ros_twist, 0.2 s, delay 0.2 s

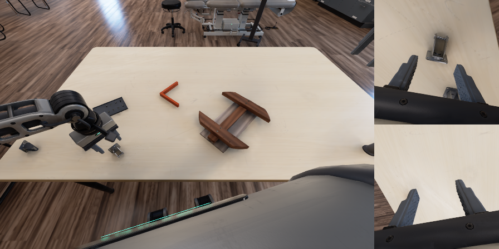R 365 -661 285, 0 0 -100, 96 -27 0, 60. L 399 199 61, 5 3 -100, -56 83 0, 60. Base. Head -15 55. Camera 110 -19 503, 55 -15 -82, -26 -97 0

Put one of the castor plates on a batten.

right_twist: {linear: {x: 0.000, y: 0.000, z: 0.000}, angular: {x: 0.00, y: 0.00, z: 0.00}}
right_gripper: {position: 0.060}
left_twist: {linear: {x: 0.006, y: 0.002, z: -0.075}, angular: {x: 0.00, y: 0.00, z: 0.00}}
left_gripper: {position: 0.060}
cmd_vel: {linear: {x: 0.000, y: 0.000}, angular: {z: 0.00}}
head: {pan: 0.00, tilt: 0.00}
